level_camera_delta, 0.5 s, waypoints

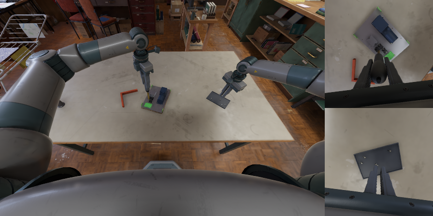R 430 597 502, 1 100 8, -44 -7 90, 10. L -101 480 494, 0 100 0, 58 0 -82, 34. Base. Head -1 56. Camera 647, 0 84 55, 100 0 0

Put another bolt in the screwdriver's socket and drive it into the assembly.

R500500503506454495501 L500504500500500500490 B500500500 E499500
